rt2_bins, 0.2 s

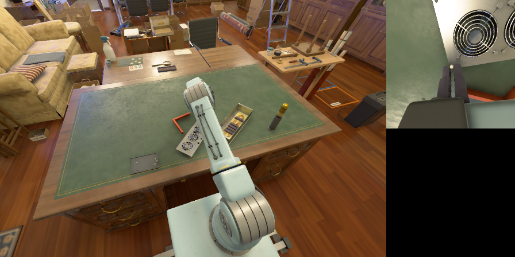R 706 -117 801, -13 -12 -98, -69 73 0, 6. Base. Camera 13 161 1524, 62 -20 -76, -30 -95 0

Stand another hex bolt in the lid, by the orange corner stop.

0 128 129 128 128 128 128 255 128 128 128
